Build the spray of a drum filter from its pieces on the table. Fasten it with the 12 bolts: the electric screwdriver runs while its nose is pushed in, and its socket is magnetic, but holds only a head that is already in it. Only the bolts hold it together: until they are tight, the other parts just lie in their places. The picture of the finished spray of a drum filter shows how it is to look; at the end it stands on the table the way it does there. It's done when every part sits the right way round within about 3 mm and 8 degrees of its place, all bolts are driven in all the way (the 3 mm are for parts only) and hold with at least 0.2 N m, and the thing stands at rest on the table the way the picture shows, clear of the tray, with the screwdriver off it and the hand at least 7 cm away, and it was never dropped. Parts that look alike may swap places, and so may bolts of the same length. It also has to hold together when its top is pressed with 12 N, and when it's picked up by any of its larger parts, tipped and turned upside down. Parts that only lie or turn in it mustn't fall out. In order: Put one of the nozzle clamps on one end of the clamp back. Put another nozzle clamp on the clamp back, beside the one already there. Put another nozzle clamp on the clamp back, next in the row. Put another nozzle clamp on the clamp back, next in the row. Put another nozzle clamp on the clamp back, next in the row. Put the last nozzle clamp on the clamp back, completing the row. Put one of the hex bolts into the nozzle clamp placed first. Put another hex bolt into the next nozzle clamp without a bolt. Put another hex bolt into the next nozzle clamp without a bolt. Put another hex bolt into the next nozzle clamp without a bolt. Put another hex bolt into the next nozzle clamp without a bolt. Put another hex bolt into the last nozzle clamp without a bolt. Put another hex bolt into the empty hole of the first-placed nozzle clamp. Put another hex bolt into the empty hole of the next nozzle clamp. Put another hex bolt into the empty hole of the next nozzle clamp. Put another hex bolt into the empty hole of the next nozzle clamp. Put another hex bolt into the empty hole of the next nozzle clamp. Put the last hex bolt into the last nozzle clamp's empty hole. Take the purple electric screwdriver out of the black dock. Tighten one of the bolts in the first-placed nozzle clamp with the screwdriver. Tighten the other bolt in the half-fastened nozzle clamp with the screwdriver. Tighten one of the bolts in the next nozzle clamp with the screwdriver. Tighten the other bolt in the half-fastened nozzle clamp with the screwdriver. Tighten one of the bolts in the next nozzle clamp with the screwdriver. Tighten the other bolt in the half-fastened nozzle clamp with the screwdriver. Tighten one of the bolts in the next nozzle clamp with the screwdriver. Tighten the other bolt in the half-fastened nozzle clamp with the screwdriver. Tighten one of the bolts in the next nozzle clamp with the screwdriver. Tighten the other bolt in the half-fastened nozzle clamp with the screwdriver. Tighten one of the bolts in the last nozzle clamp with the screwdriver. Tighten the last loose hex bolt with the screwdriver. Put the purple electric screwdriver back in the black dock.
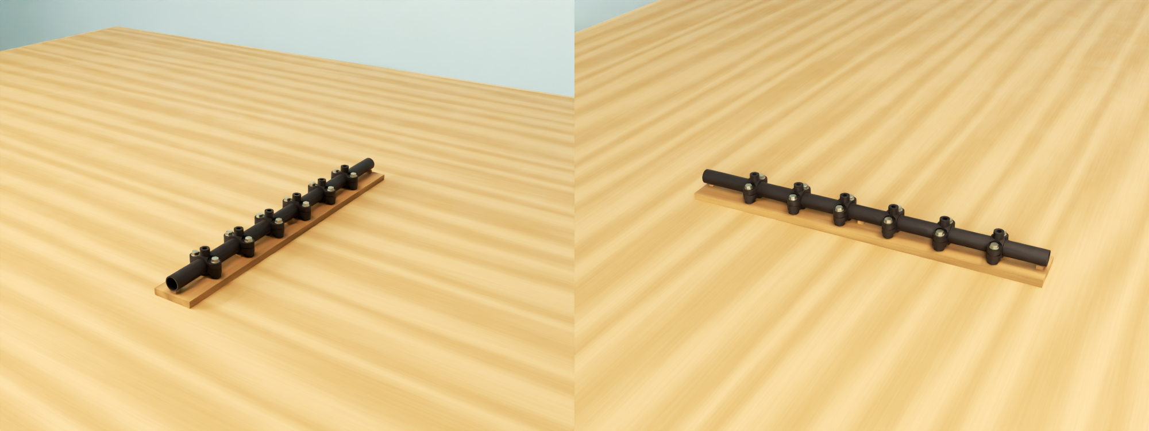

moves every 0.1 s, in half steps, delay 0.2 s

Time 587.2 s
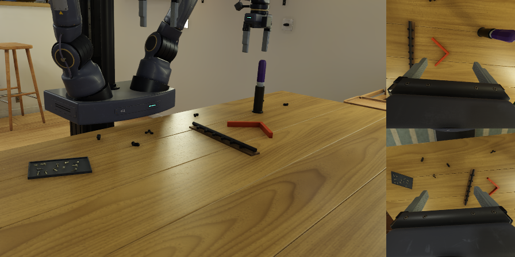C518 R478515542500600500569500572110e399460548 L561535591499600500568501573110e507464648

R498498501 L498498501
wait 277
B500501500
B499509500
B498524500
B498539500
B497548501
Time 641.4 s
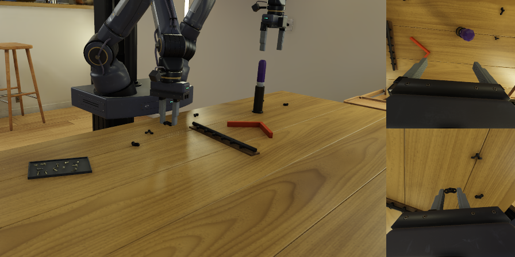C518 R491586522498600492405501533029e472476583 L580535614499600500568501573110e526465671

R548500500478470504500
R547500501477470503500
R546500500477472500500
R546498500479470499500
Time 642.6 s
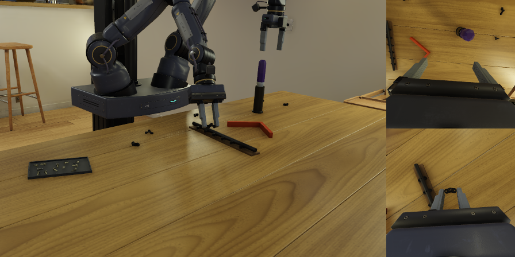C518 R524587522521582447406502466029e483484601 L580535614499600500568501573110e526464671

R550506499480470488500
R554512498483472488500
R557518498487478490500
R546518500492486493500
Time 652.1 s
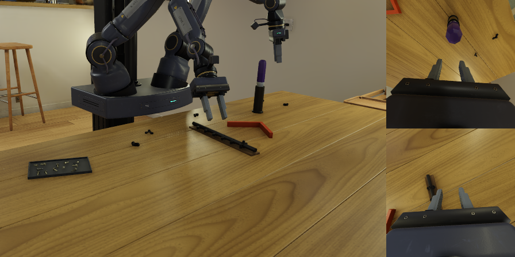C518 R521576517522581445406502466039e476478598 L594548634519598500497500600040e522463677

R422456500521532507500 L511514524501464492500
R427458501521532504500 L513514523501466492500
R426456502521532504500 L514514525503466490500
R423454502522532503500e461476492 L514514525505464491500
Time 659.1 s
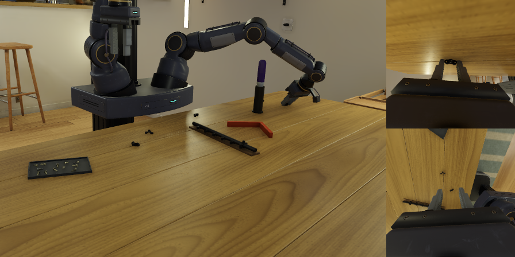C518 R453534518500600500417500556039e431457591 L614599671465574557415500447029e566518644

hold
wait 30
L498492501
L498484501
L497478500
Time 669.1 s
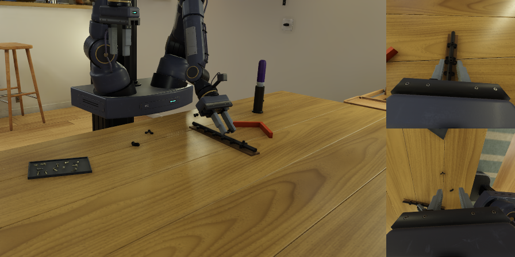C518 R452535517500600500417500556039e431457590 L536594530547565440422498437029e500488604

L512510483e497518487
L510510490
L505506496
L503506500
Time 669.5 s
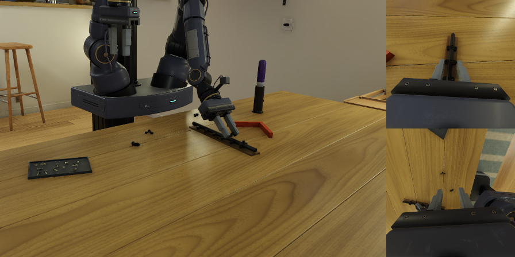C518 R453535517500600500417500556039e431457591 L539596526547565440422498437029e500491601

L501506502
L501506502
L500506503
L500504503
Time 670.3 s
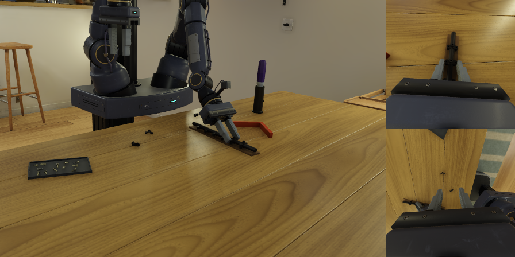C518 R452535517500600500417500556039e431457591 L539599526547565440422498437029e502493600

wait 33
R500498503500500500505 L500500503500500500514
R501504502 L500500503500500500509
R503516500502500499500 L500498503
R505538496508500494500 L500492500
R508556494514500489500e509508447 L500484500
R509570493522500486497 L500480500
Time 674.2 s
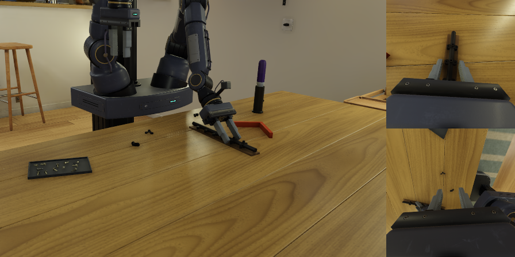C518 R453538517501600502417500556044e431457587 L539599526547565440422498437038e501493600

R513580495526500482500e534524417 L500476503
R514582492527500479500 L502472509
R515584491530498479507 L504466515501500502500
R517586489530498479500e551558399 L510464538502506503500
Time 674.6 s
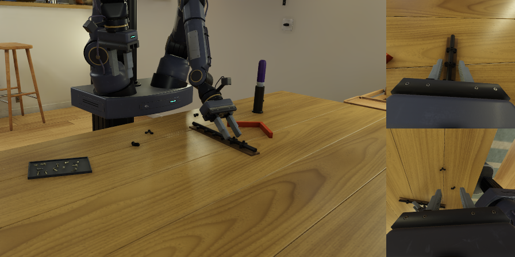C518 R456554515513597519417500556043e438462570 L539594526547565440422498437038e500489603

R517586489528500478500 L516466566506512505500
R517586492528500478500 L521462582512520509500
R512586493528500481500e523588403 L522460587516526511500
R509582493525500483500 L524458593517530509500
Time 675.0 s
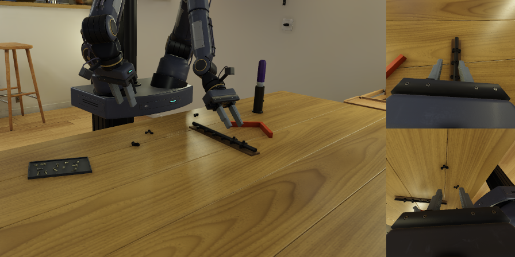C518 R459574512527587541417500555041e446477547 L542587536541569440418498443038e509479615

R509568493519500485500 L526460592519530508500
R506546495511500491500 L525458590520530510500
R505528496e511532481 L523456591522530508500
R504512499 L523456591521530507500e498472572
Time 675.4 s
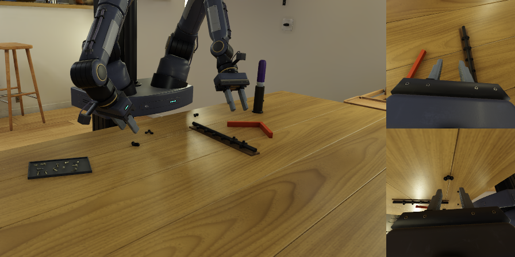C518 R461591510536574556416500555041e448493532 L547577555522579442408498462038e516468636

L522456590521530504500
L523456588522530503500
L523454588522532503500
L523456588521532501500
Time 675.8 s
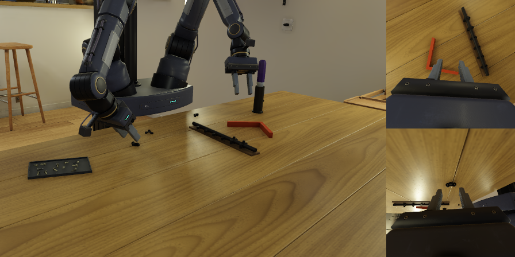C518 R462593509537574556416500555041e450495531 L552567575507587452401499484038e515462652

L522458587523530500500
L523456588523530497500
L523454591523530497500
L523456591523530497500
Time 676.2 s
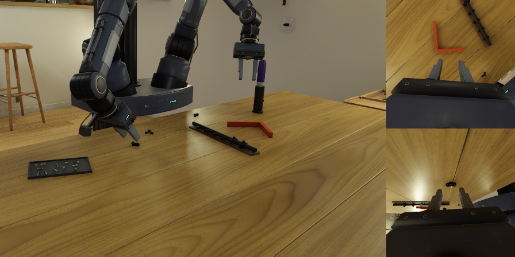C518 R462593509537574556416500555041e450495531 L557558593496594466400499507038e514460663

L523458588522530496500
L522460587521532494500
L523458591521532491500
L526456592520530490500
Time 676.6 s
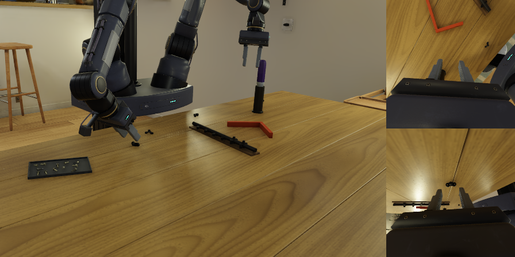C518 R462593509537574556416500555041e450495531 L562548612493598482405499530038e513459673

L526456592518528491500
L524458586515522493500
L518464572509512495500
L512474551506506498500
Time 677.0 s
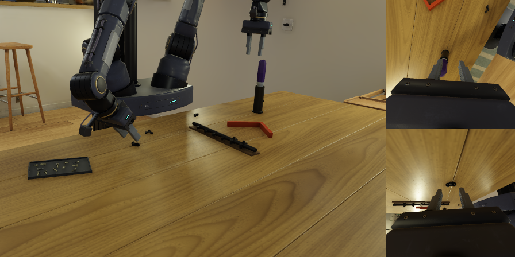C518 R462593509537574556416500555041e450495531 L567539632498600496414500550038e510460684

L508484529
L503492513
L499498506
hold
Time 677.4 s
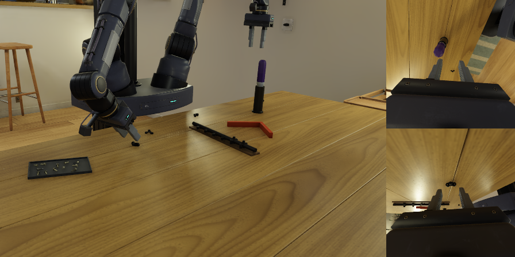C518 R462593509537574556416500555041e450495531 L570534641499600500416499554038e509461689

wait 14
R498498501500500500503
R500502503
R502508506
R505514513
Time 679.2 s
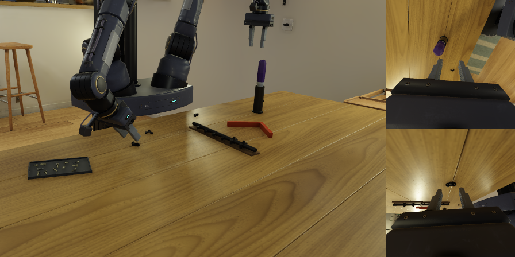C518 R462593509537574556416500555041e450495531 L570534641499600500416499554038e509461689

R508518519500500500495
R508518519
R507516515
R506512511499500498505
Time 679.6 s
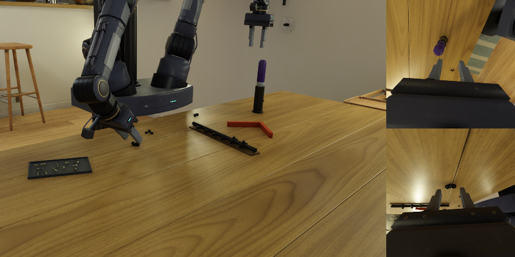C518 R464597512537574556416500555044e451496531 L570534641499600500416499554038e509461689

R505506506499500498514
R502502506
hold
hold
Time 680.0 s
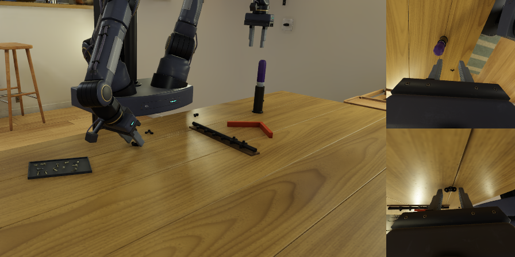C518 R465599514537574556416500555038e451496531 L570534641499600500416499554038e509461689

R500498500500500500482
hold
R498500501
hold
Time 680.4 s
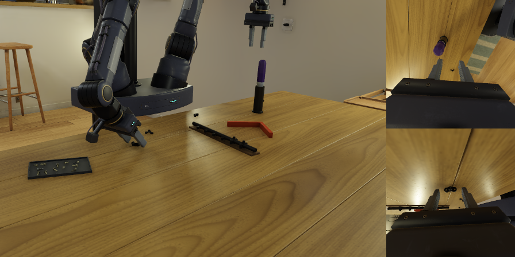C518 R465599514537574556416500555052e451496531 L570534641499600500416499554038e509461689

hold
hold
hold
hold
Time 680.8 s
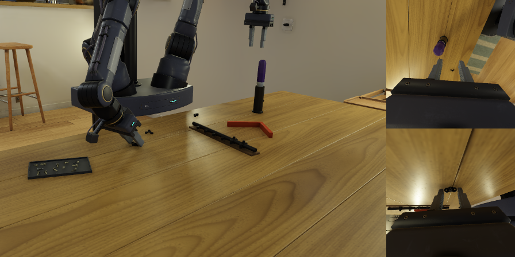C518 R465599514537574556416500555030e451496531 L570534641499600500416499554038e509461689

R498498501500500500496
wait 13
R500498500
R500492500
R500486503
R502478503500498500500
R506474505498496501500
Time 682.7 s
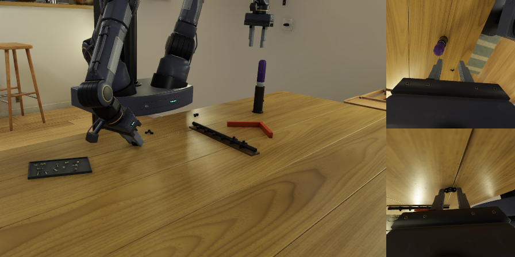C518 R465598514537574556416500555030e451495532 L570534641499600500416499554038e509461689

R519470508489492506500e520470532
R533466513481486512500
R538470516477480513500
R536474517474478512500
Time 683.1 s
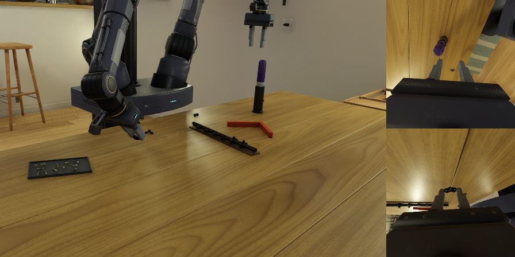C518 R468593515532578554414500551030e455489539 L570534641499600500416499554038e509460689

R535482516473478511500
R535486513473478511500
R538490513473478511500e534478563
R539494515472478509500
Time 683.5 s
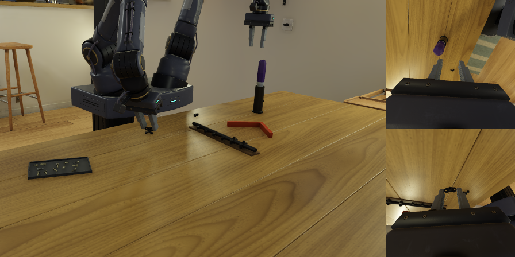C518 R477588519516590541407501536030e460480552 L570534641499600500416499554038e509461689

R539496515471478508500
R538494516469478506500
R537496514471478505500
R537496514471478502500e524492563
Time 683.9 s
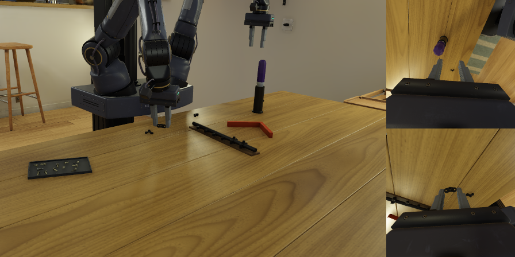C518 R486587522504597522402500519030e466476566 L570534641499600500416499554038e509461689

R537498514471480502500
R538498516470478501500
R538498516469478499500
R537498514470478498500
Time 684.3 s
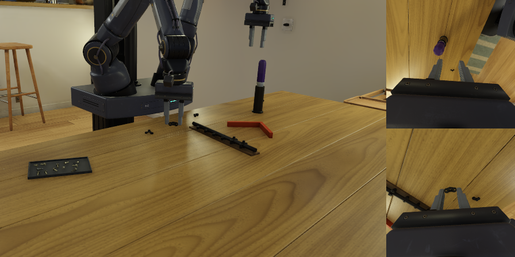C518 R494586525500600500400500503030e471475580 L570534641499600500416499554038e509461689

R538498516470478498500e509500551
R539500515469478496500
R539502515471478495500
R539502515472478494500
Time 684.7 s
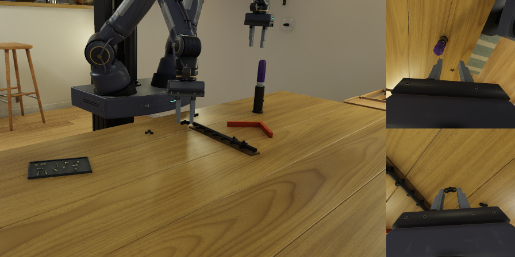C518 R503586528503597477401500486030e473475592 L570534641499600500416499554038e509460689

R539502515471478492500
R537502514471478489500
R538502516473478488500
R537504514473480488500
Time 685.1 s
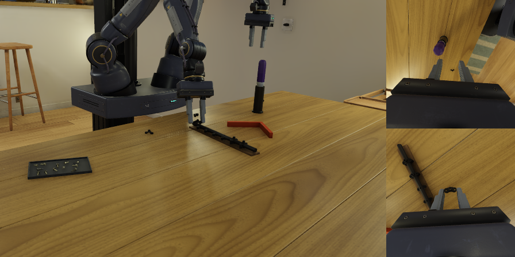C518 R512587532514589458405500469030e476478604 L570534641499600500416499554038e509460689

R535508516473478488500
R536512517473478485500
R538516516477480487500
R541518514480482488500
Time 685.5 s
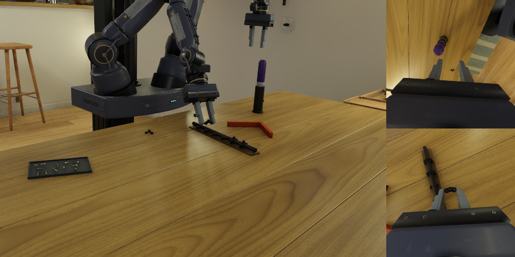C518 R521589535530577444412500453030e481484614 L570534641499600500416499554038e509460689

R531516511488488491500
R519510508495496497500
R508504504
R501500502
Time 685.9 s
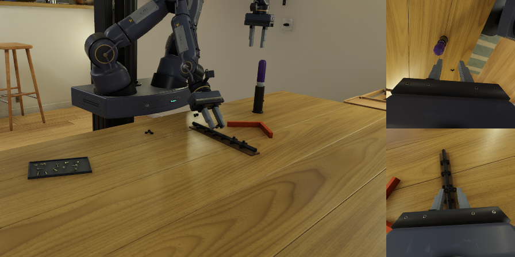C518 R529593538541567439417500444030e485492619 L570534641499600500416499554038e509460689

L497498500
hold
hold
hold
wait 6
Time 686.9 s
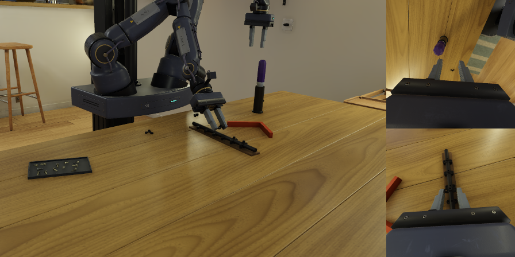C518 R530593538541567438417500444030e486493620 L570534641499600500416499554038e509460688

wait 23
R499500498500500500508
R502502493
R507506487
R511510481
R511510481
R507510487
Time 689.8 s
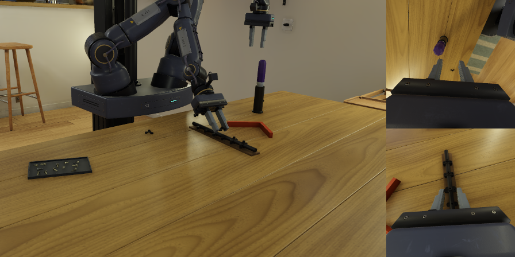C518 R532595536541567438417500444030e487494617 L570534641499600500416499554038e509460688

R503510495
R499508498
R498506501
R498506501
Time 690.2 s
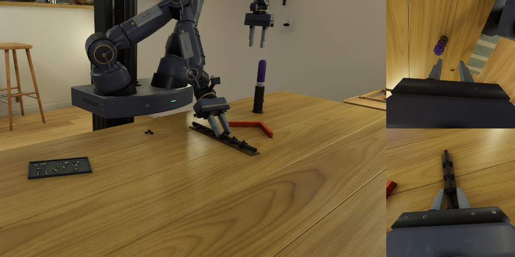C518 R533597534541567438417500444030e489497615 L570534641499600500416499554038e509460689

R499506498
R499504498
R498502501
hold
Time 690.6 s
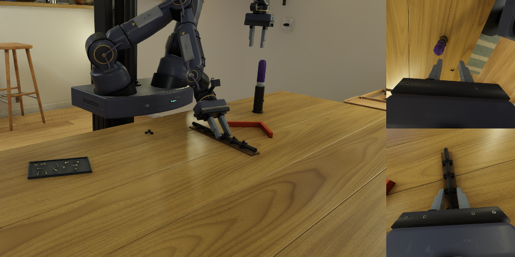C518 R533598534541567438417500444030e490498615 L570534641499600500416499554038e509460689

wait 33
R497500500500500500515
R497500500500500500509
hold
hold
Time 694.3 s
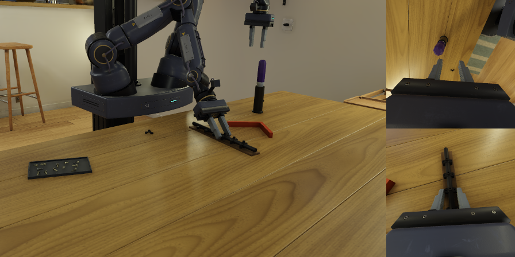C518 R533599534541567438417500444030e490498616 L570534641499600500416499554038e509460688

hold
hold
R497496500
R498490501
R498484501
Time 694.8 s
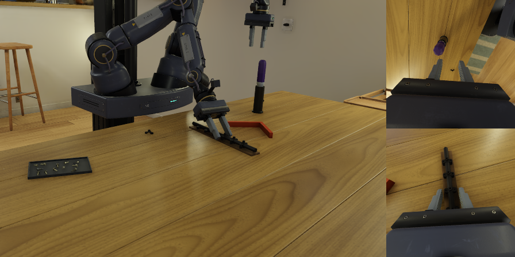C518 R533599534541567438417500444039e490498615 L570534641499600500416499554038e509460688

R498478501
R497474500500500500505
R493472501
R484474502503504500500
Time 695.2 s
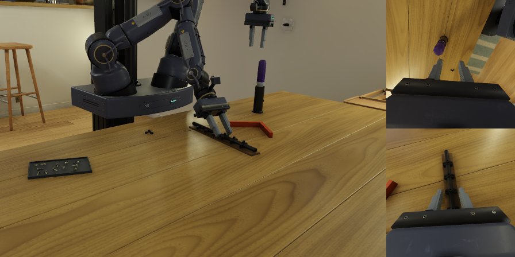C518 R533595534541567438417500444039e488495616 L570534641499600500416499554038e509460689

R464478505511510504500
R448486508517518509497
R439492507519522511500
R439494507521524511500
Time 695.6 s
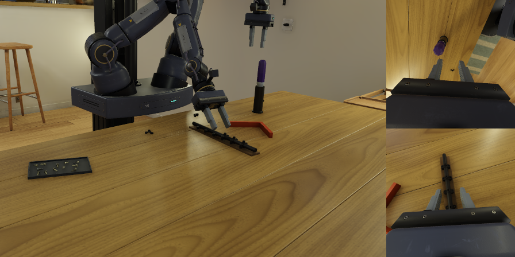C518 R528590535536571440414501449044e483488616 L570534641499600500416499554038e509460688

R438496508523524510500
R438498508525524509500e480474480
R439500510525524509500
R437500511526524507500
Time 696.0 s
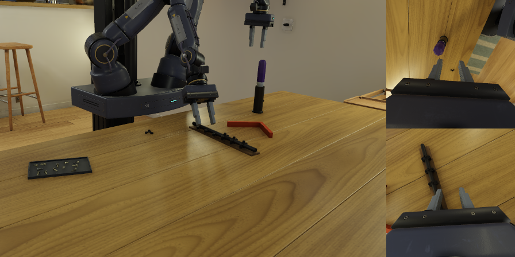C518 R514589537520583448406501465041e478481612 L570534641499600500416499554038e509460688

R439500510525524506500
R439500510524524504500
R441500508525524503500
R439500510527526502500
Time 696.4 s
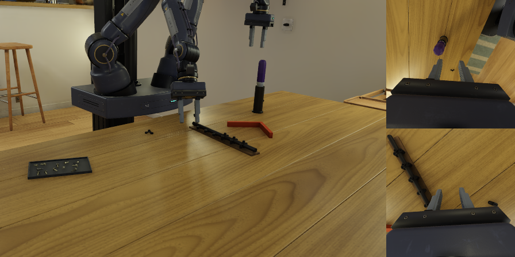C518 R501589539507592463401501483041e473475606 L570534641499600500416499554038e509461688

R439500510526526500500
R439504510526524500500
R439508510526524500500e476486450
R439512512524522499500
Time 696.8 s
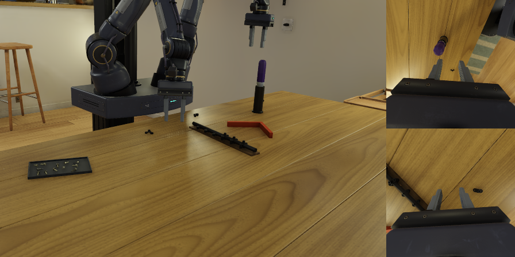C518 R488589541501598481400501503041e466470594 L570534641499600500416499554038e509461688

R439514512520520497500
R446514509513514497500
R462510507507508499500
R478504504
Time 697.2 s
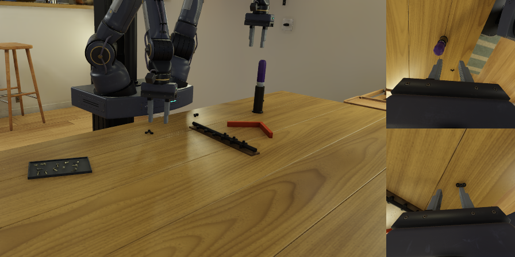C518 R475592544501600497402501519041e460467583 L570534641499600500416499554038e509461689

R488502501
hold
hold
R500498500502500499500
